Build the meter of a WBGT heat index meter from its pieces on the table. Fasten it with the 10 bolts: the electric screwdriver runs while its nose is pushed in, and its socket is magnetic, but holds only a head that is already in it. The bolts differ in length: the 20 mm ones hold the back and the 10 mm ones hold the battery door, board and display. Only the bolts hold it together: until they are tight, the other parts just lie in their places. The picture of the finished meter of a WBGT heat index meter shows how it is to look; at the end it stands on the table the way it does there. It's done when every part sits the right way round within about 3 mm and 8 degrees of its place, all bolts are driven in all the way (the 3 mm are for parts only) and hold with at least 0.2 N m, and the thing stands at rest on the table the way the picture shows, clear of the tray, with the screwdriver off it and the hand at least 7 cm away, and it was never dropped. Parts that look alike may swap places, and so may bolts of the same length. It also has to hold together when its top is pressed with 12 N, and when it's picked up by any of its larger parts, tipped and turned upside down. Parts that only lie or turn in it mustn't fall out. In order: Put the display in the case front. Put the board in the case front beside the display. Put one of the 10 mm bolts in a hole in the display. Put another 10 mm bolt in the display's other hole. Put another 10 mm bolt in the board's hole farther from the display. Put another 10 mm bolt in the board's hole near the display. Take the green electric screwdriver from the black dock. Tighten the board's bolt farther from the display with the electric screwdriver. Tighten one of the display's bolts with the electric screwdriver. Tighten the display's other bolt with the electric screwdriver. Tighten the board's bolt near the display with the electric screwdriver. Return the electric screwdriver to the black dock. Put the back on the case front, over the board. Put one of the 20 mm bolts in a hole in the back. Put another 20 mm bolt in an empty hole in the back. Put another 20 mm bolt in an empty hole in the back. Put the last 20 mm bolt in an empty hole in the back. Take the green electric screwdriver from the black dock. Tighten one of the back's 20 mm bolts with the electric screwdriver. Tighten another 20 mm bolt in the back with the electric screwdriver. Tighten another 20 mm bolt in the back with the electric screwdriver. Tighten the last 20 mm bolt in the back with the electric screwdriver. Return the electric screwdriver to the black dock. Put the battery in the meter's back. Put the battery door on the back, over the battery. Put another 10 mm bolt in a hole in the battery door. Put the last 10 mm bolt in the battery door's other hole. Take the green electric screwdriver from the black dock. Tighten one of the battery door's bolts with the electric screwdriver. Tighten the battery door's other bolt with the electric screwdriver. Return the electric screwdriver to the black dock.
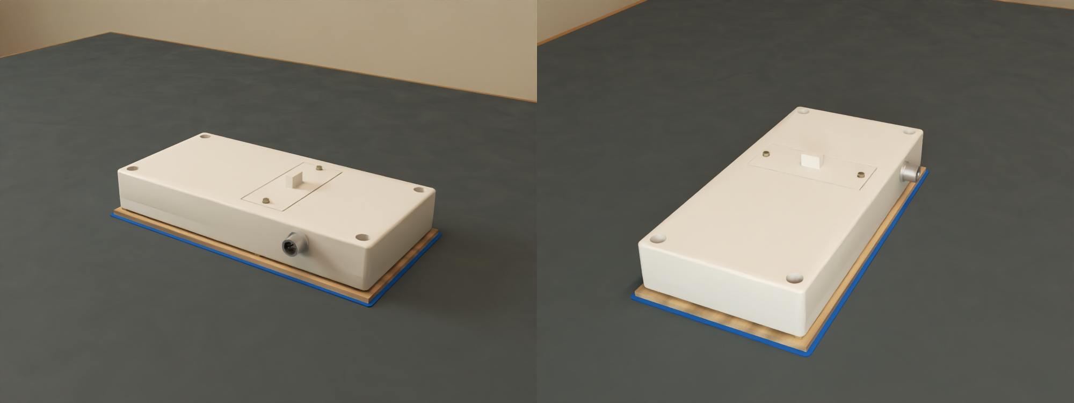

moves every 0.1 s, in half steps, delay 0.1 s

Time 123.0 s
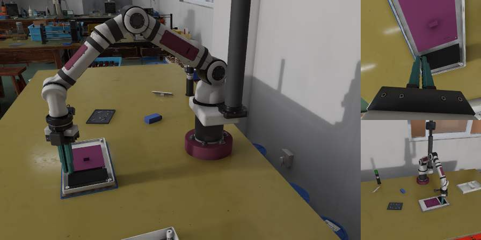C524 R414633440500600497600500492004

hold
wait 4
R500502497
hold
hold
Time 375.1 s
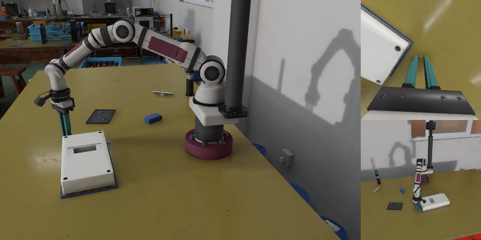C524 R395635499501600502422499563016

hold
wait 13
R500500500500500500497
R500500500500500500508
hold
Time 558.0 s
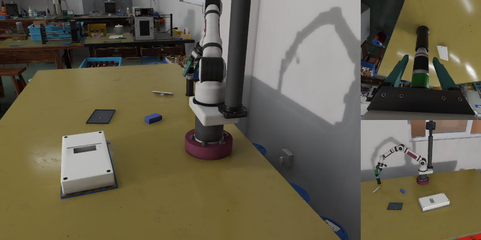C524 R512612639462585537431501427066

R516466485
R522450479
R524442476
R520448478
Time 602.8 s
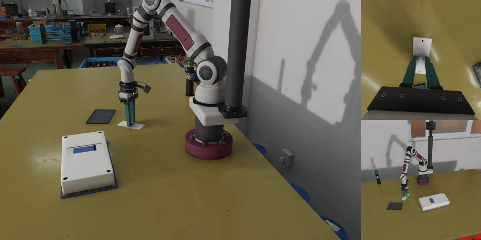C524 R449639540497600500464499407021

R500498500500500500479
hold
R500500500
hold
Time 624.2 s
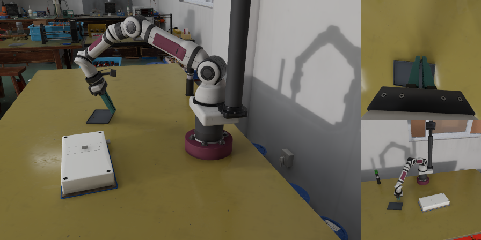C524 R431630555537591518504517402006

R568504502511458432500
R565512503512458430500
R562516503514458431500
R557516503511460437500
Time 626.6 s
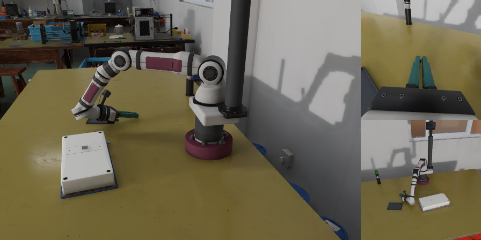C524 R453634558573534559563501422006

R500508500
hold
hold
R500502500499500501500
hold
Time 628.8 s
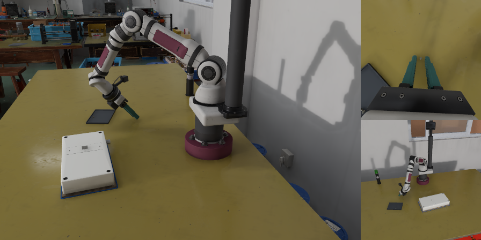C524 R451636556543583536563500423022

R499502501462498544500
R500502500464498543497
R499504501466500540508
R499502501475500531500
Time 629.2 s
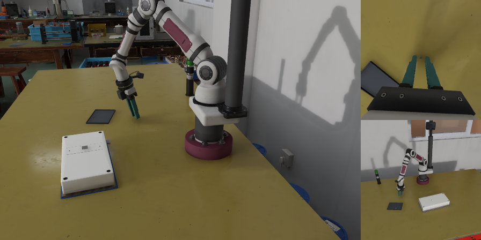C524 R450637555514598511565499424022

R499500501485500519497
R500500500492500509500
R500500500
R500500500499500501497
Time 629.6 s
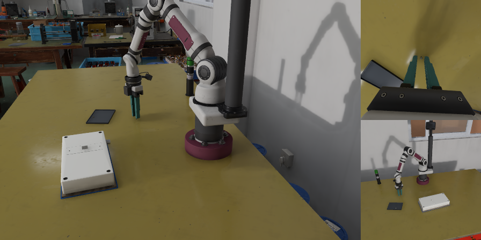C524 R450638555499600498565500424016

hold
hold
hold
hold
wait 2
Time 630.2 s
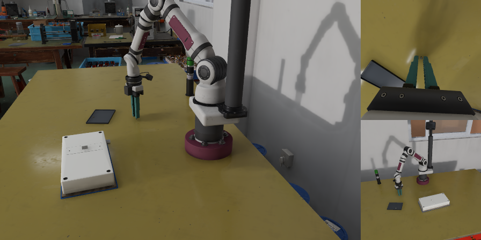C524 R450638555498600498565500424013

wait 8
R500500500500500500497
R500500500500500500508
hold
R500500500500500500497
hold
hold
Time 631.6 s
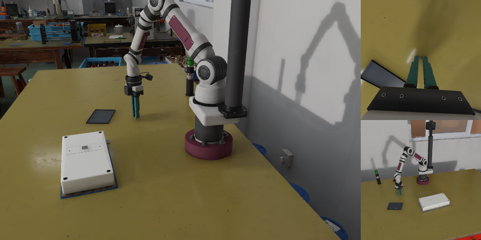C524 R450638555498600498565500424007

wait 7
R500498500
R500492500
R500484497
R497478492500498500500
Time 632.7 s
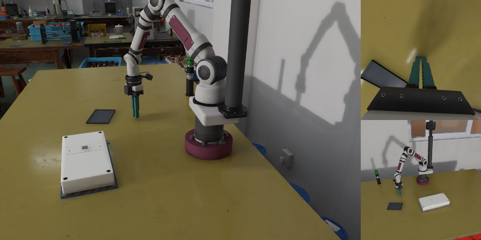C524 R450637555498600498565500424006

R490472478500496500500
R478466456500492500500
R467458432500488500500
R461454418499484499500
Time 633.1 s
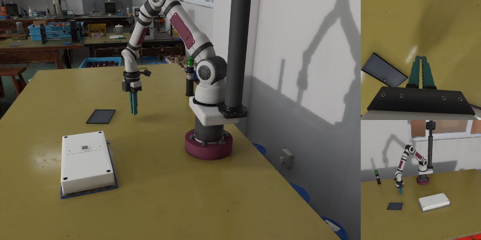C524 R447631551498600498567500426006

R461454413499484499500
R457456407497484500500
R456458403497482500500
R456464400497482500500
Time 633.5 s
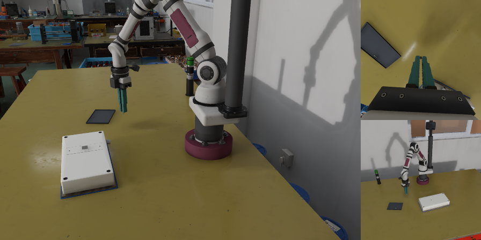C524 R439622533499600499575500434006

R456470400497482500500
R453478400497482500500
R454486399497482500500
R453494397497482500500
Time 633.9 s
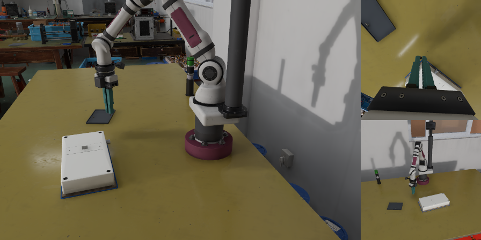C524 R430615512499600499583500444006

R453502397497482500500
R454512396496480502500
R454518396496480502500
R453524397499482501500
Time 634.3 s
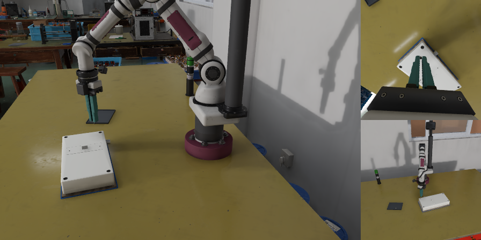C524 R420615491500600498589499455006

R453526403499482501500
R455528410496484502500
R463524425496486502500
R475516450
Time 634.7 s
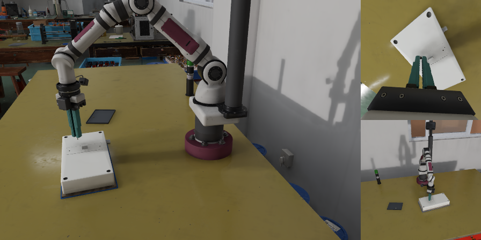C524 R411620471501600498594499467006

R486510474499496501500
hold
hold
R500500500499500501500
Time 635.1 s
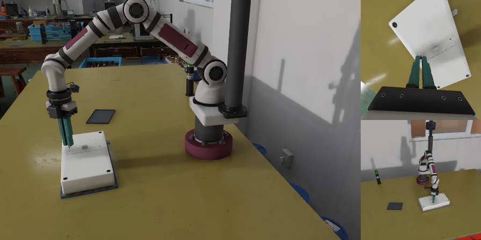C524 R407623464501600498596499471006

hold
hold
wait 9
R499502501
R499504501
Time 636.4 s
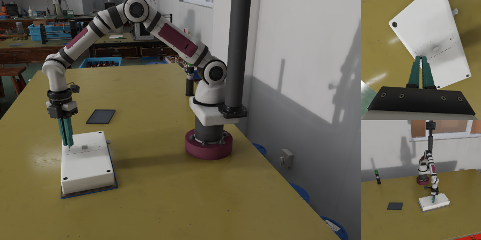C524 R407623464500600497596499471006

R500508500
R500510500
R500512500
R499512499
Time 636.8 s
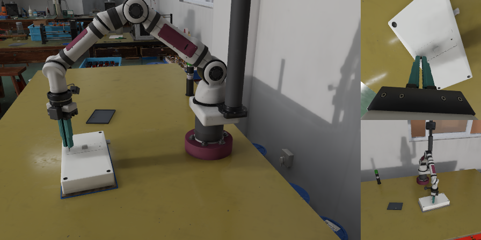C524 R407624464500600497596499471006

R500510497
R500508500
R500500500
hold
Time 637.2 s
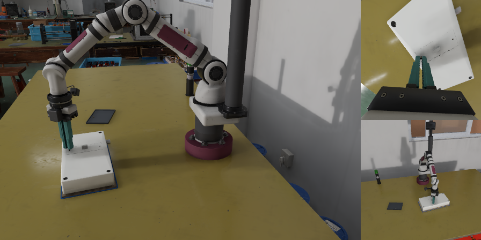C524 R407625464500600497596499471005

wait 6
R501502499
R503502497
hold
R501502501
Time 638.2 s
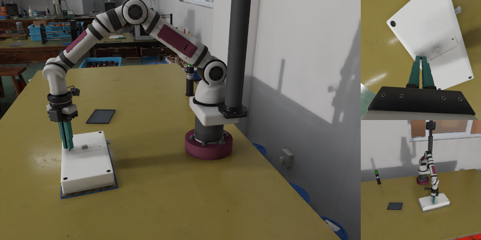C524 R407625463500600497596499471005

hold
R499500504
hold
R497500503
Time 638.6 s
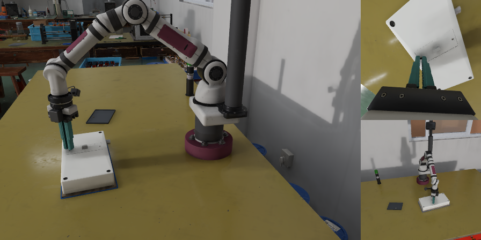C524 R407626464500600497596499471005

R497500500
R499502499
R500502497
hold
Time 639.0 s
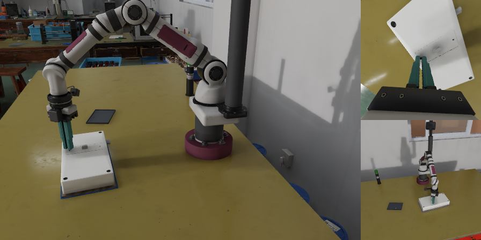C524 R407626464500600497596499471005

R503500497
hold
R501500501
hold
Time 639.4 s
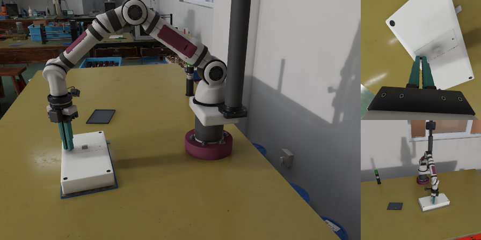C524 R407626463500600497596499471005

hold
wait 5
R500502500
R500506500
R500506500
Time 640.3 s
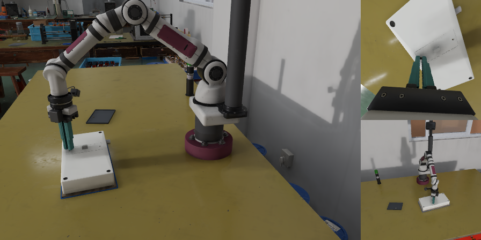C524 R407626464500600497596499471005

R500504500
hold
hold
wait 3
R499504501500496500500
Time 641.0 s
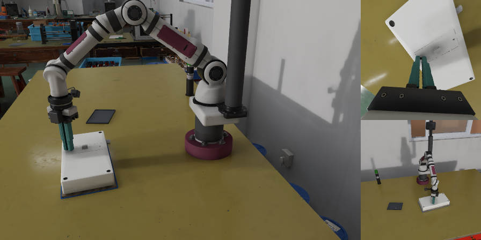C524 R407627464500600497596499471005

R499502501500476500500
R499502501500454500500
R500502500500436500500
R501502499500424500500
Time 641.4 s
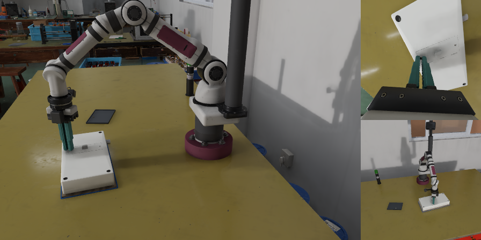C524 R407627463501600497600499493005

R501502499500412500500
R503504500500404500500
R501504501499400501500
R500504503499402501500
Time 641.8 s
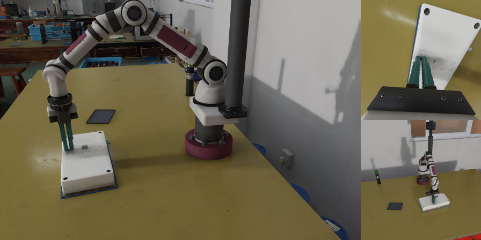C524 R407627462502600498584499554005

R500504503500408500500
R499504501500420500500
R499504499500438500500
R500504497500462500500
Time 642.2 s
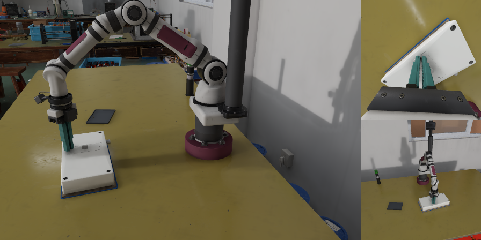C524 R408627461503600499537499593005

R501504499501496501500
R503504500500532500500
R503504500500562500500
R501504501500582500500
